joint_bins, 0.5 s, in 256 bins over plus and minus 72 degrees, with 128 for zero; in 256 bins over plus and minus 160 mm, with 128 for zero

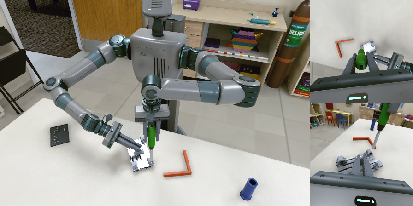R joints 69 36 -88 106 -65 33 -53, 526 71 61, -10 88 -46, 99 12 0, 10. L joints 103 36 -90 107 -78 94 -84, 569 161 212, 0 -1 -100, 43 -90 1, 36. Torso joints 602. Base. Camera 1135 379 889, -73 -27 -63, -35 94 1

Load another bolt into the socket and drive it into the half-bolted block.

132 129 128 130 128 130 132 19 130 128 130 127 130 130 128 53 128 128 128 128
